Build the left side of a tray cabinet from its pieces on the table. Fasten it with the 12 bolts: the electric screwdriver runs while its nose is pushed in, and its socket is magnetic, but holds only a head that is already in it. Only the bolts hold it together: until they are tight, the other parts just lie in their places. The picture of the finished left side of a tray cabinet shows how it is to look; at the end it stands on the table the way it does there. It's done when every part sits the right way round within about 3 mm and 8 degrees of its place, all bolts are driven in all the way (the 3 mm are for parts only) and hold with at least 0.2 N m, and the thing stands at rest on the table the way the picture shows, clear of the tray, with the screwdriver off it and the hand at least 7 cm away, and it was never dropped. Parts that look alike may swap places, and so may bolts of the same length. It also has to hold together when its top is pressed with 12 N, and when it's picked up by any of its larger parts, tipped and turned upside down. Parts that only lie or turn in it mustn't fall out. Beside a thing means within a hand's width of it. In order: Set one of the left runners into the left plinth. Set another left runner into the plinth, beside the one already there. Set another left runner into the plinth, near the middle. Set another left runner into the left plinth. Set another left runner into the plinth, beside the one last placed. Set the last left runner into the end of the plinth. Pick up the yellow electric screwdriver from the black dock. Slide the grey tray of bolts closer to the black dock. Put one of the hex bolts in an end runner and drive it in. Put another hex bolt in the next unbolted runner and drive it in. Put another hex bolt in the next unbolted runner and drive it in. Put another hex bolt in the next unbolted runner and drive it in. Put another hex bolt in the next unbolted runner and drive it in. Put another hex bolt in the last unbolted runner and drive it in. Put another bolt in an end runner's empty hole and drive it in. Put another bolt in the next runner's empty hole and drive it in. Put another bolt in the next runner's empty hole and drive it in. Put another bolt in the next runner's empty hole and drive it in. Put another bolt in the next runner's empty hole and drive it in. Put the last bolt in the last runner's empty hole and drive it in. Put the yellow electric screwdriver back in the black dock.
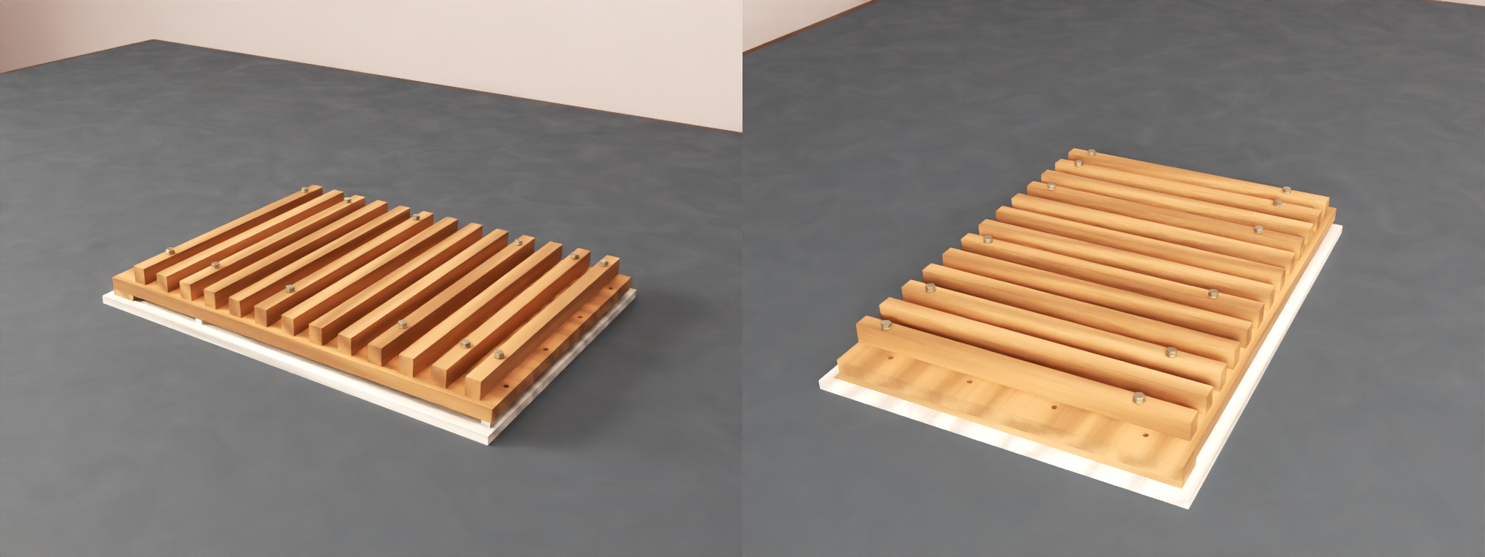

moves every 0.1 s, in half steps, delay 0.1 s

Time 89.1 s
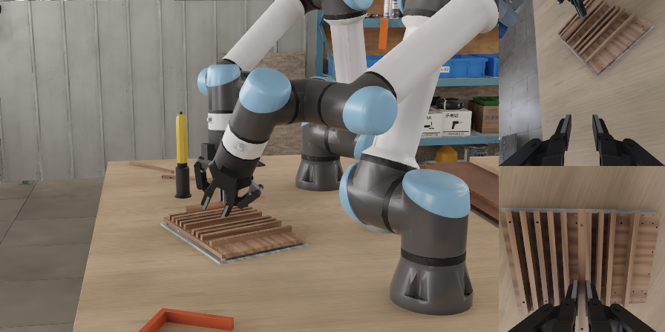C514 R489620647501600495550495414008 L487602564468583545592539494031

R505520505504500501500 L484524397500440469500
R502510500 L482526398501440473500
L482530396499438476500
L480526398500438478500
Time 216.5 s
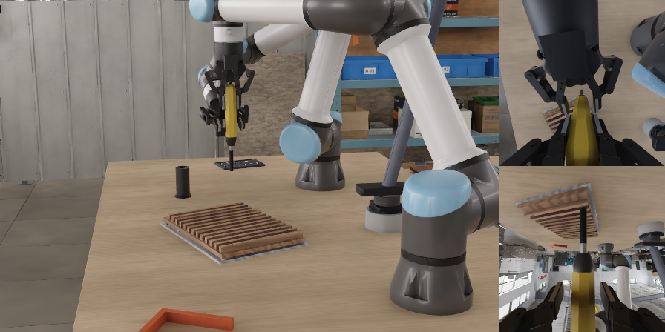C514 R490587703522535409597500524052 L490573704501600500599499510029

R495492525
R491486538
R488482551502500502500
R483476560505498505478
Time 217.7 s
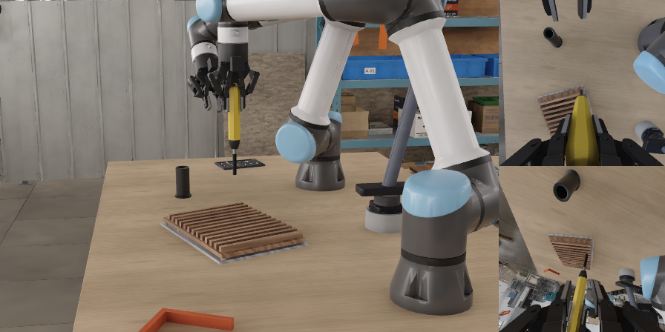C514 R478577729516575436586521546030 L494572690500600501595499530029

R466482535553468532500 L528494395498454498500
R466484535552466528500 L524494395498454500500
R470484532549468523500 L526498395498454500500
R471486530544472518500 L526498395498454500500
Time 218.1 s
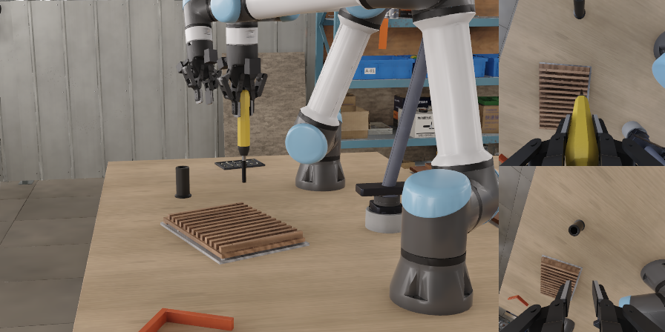C514 R470573737507596472567516572030 L500572667500600501580499561029

R478488523535478513500 L526496395498454500500
R486492513524486508500 L529494399498456498500
R493494505515492505500 L527496399498456498500
L523498398498456500500
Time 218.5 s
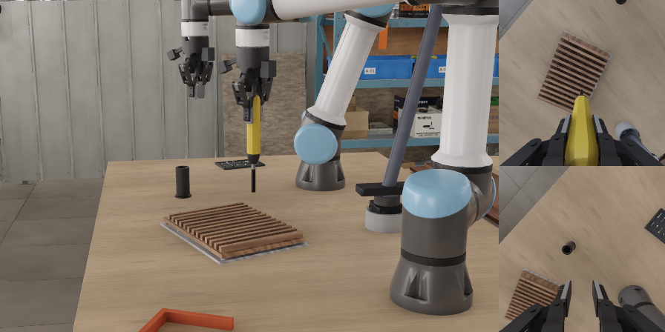C514 R466570742501600498553502584030 L506572644500600501554499584029

L523496398498456500500
L523496398498456498500
L523496398498454498500
L525494399498454500500
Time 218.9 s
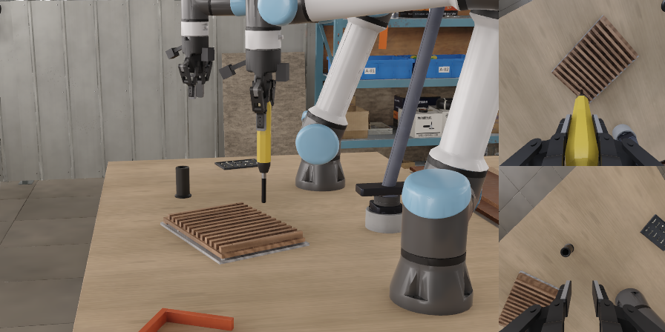C514 R465570742499600501552500585030 L511572622500600501523499597029

L525492399498454500500
L527492397498454500500
L526490395498456498500
L524490393498456498500
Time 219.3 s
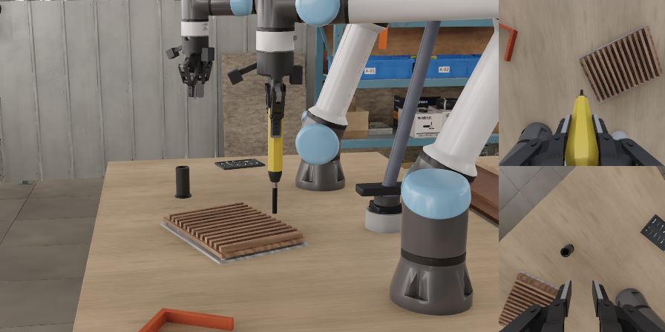C514 R465570742499600501552500585030 L517571600499600502488498599029

L520492402498458498500
L518494417498464500500
L515494440498472500500
L510494459498482498500
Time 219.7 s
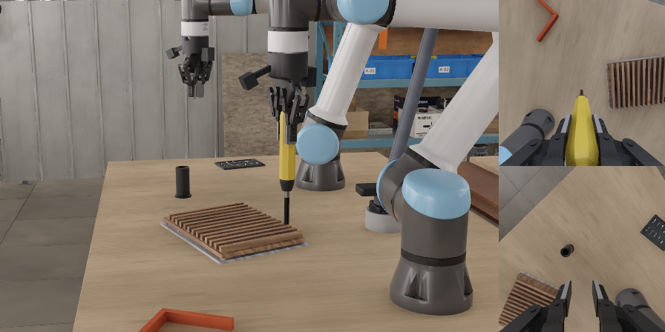C514 R465570742499600501552500585030 L522570579499600502458498591029

L506496476498490498500
hold
L500496498
hold
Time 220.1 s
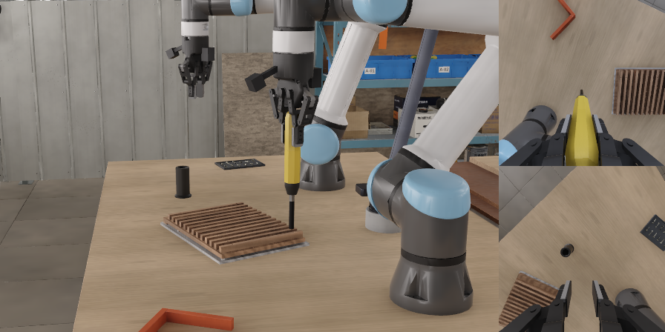C514 R465570742499600501552500585030 L523570573499600501450499587029

hold
hold
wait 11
R501504506500504500500
R507508513500508500520
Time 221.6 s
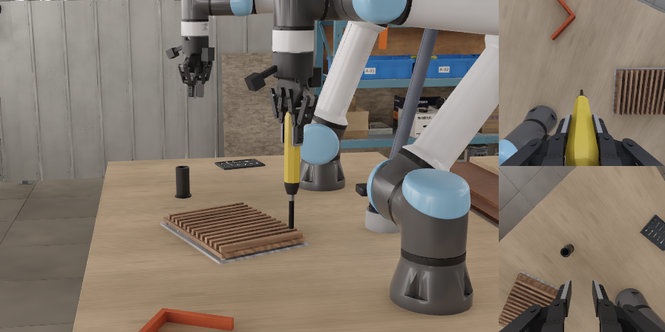C514 R465570742499600501553500585030 L523570573499600500450499587029

R514518528500518500500
R523526542500528500500
R530536559500540500500
R537542572500548500500
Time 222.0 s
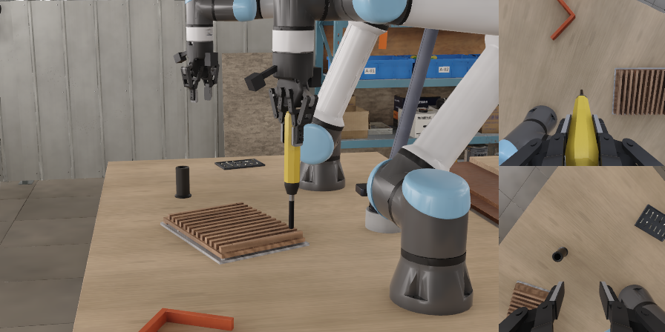C514 R469575750499600500566500575050 L523570573499600500450499587029

R540546578500552500500
R542548579502554500500
R542550579502554500500
R540550582502556500500
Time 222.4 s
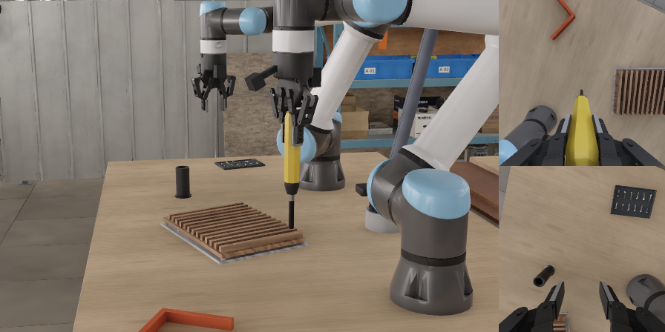C514 R478585767500600500590500543050 L523570573499600501450499587029

R540548582502556500500
R543548585502556500500
R543548583502554500500
R540550582502556500500
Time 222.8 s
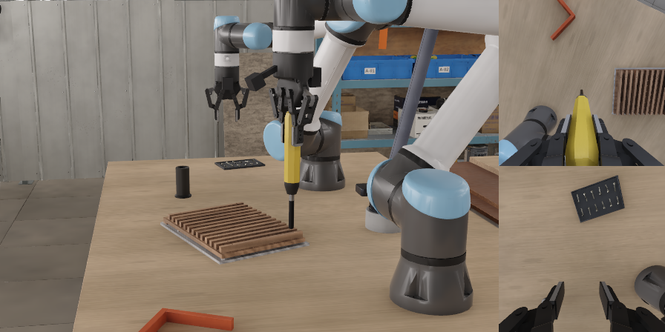C514 R487596785499600500600501502050 L523570573499600501450499587029

R540550578504554499500
R542550579504554499500
R544550581502554500500
R546550581502554500500
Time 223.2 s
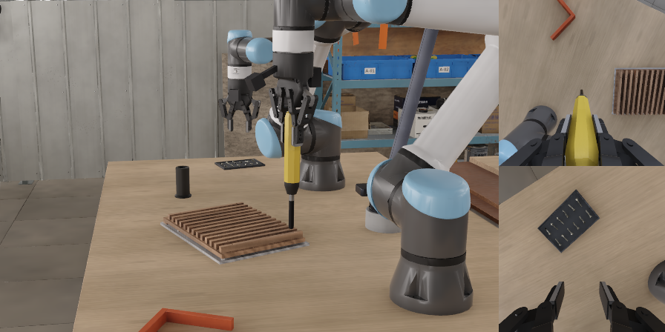C514 R496607803499600500592501462050 L523570573499600501450499587029

R546550581502554500500
R545550583502556498500
R545550583502556498500
R542548579502554500500
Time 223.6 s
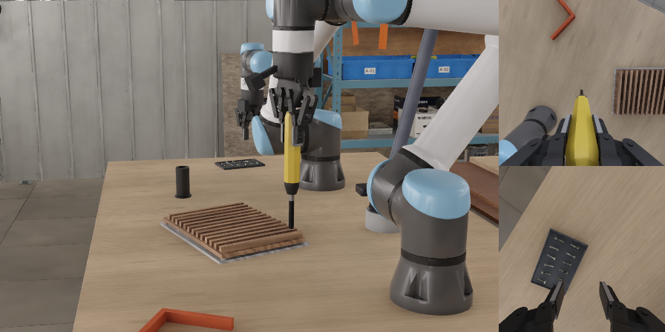C514 R506618821500600499569500428050 L523570573499600501450499587029

R537546572504548499500
R530546561504540499500
R523546544502528500500
R514544528502518500500
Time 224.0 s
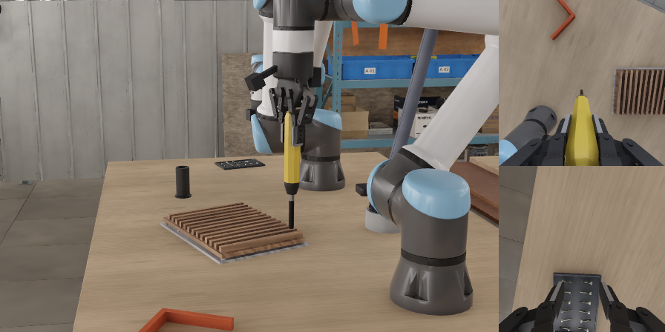C514 R514629835499600500541500409050 L523570573499600501450499587029

R505540515
R501534506
R498524500502500500500
R498518500
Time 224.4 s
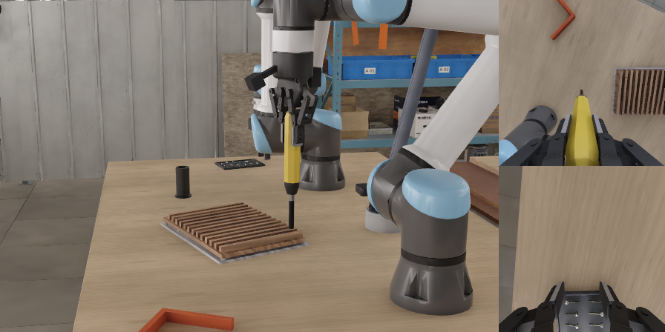C514 R515636838500600500535500406050 L523570573499600500450499587029

R498510500
hold
hold
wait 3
R500502500
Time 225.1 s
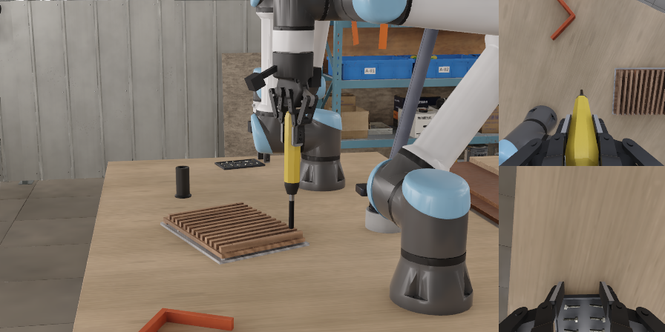C514 R515638838500600501535501406050 L523570573499600500450499587029

R500504500
R500504500
R500504500
R500504500
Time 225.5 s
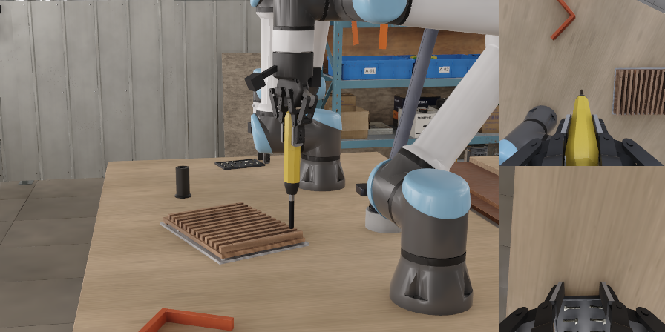C514 R515639838500600501535501406050 L523570573499600500450499587029

R500504500
hold
R500504500
R500504500
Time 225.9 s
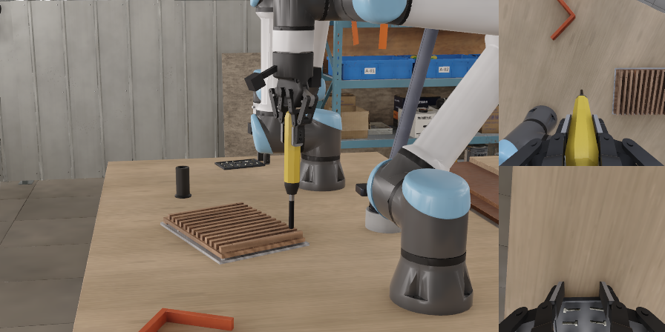C514 R515640838500600501535501406050 L523570573499600500450499587029

hold
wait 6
R500502498
R495500497
R491500496
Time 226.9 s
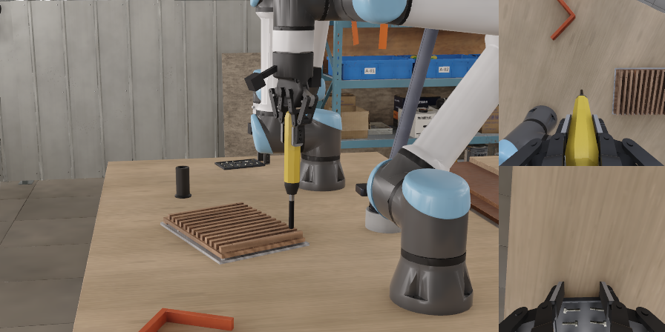C514 R515640838500600501535501406050 L523570573499600500450499587029

R489500494
R487500494
R480500492
R476500490
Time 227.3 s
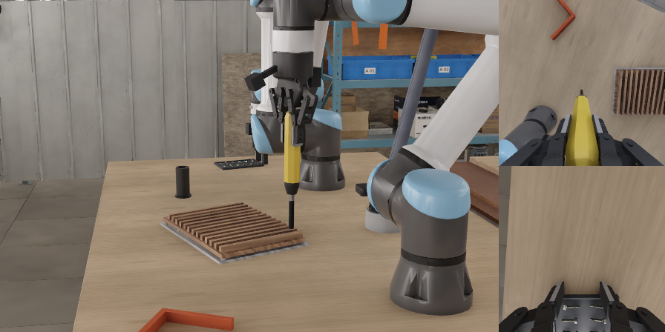C514 R513640837500600501536501407050 L523570573499600500450499587029

R471500489
R469500490
R467502488
R467502486
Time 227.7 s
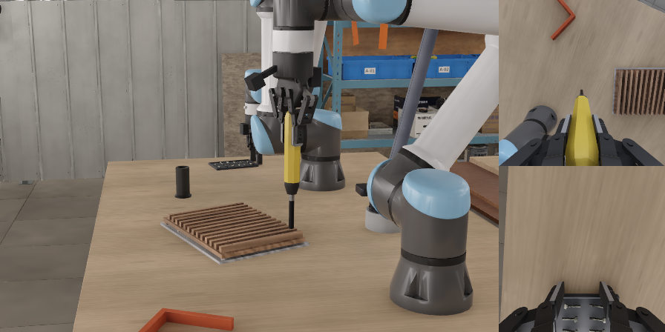C514 R508639835500600501535501406050 L523570573499600500450499587029

R465504487
R467502488
R467502488
R467500488
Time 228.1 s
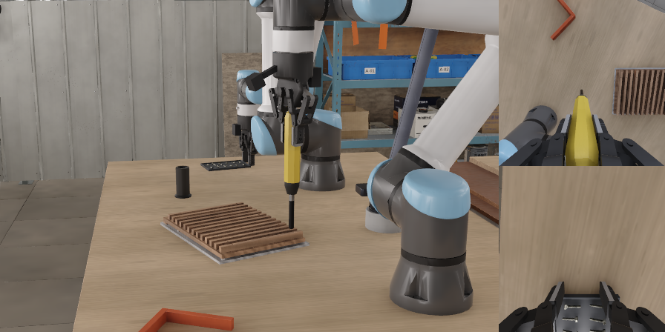C514 R501640833500600501535501406050 L523570573499600500450499587029

R467500488
R467500488
R469498488
R469498488
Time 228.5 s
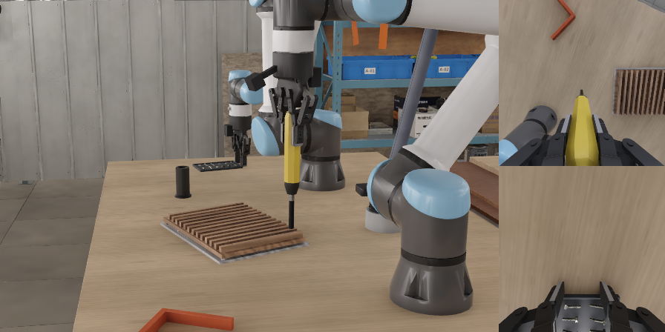C514 R495640830500600501535501406050 L523570573499600500450499587029

R467500488
R465500487
R465500487
R465502488
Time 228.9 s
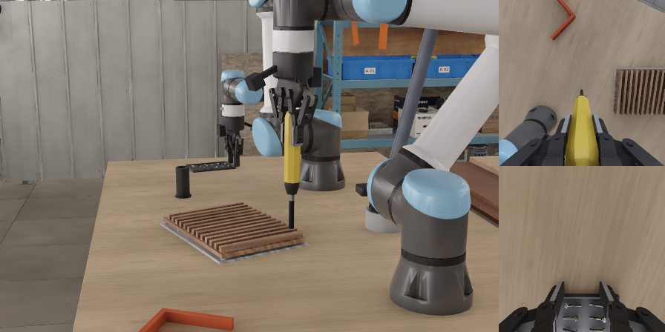C514 R489639828500600501535501406050 L523570573499600500450499587029

R465500488
R465500487
R467500488
R467500488
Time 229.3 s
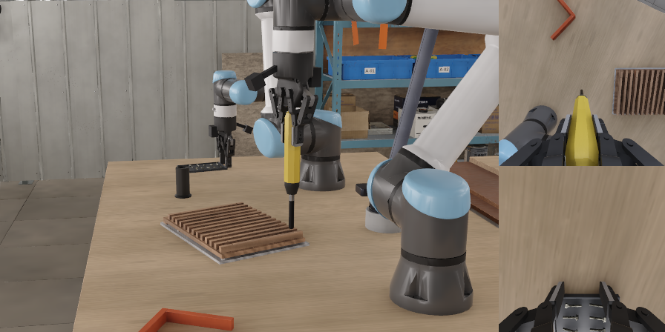C514 R482640825500600501535501406050 L523570573499600500450499587029

R469500488
R471502489
R476500490
R480500494
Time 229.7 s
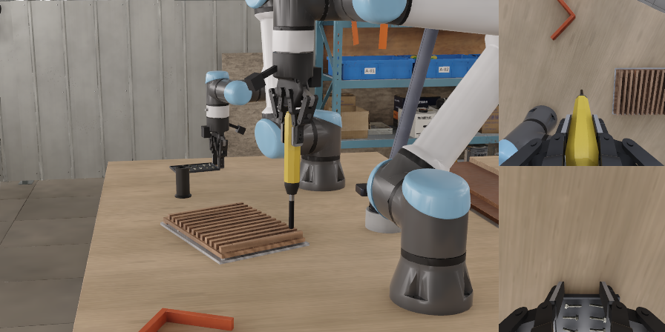C514 R476640823500600501535501406050 L523570573499600500450499587029

R487500496
hold
R500500500
R502502502
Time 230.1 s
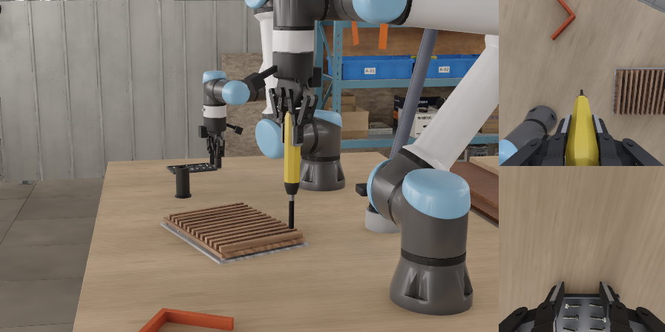C514 R474639823500600501535501406050 L523570573499600500450499587029

R507500503
R507500503
hold
hold
